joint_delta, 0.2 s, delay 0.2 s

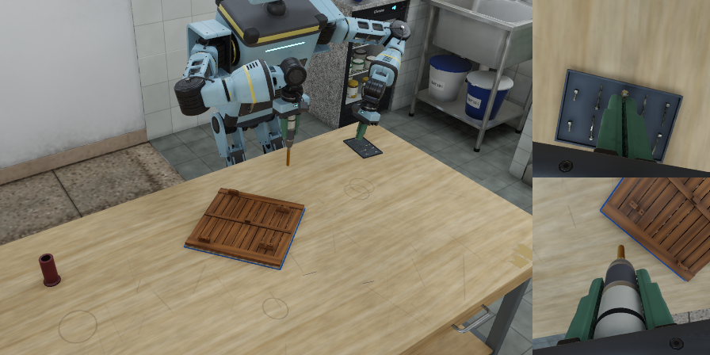R joints 108 43 -75 111 -87 103 68, 448 -189 290, 0 0 -100, 2 -100 0, 31. L joints 87 74 -101 132 -112 58 -37, 308 275 60, 1 -23 -97, -99 11 -4, 2. Torso joints 456. Base. Camera 1628 -1096 1143, -67 47 -57, 56 83 3

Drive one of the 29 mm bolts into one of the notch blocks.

R530460471490515483534470 L477419544423682316419498 B500500500
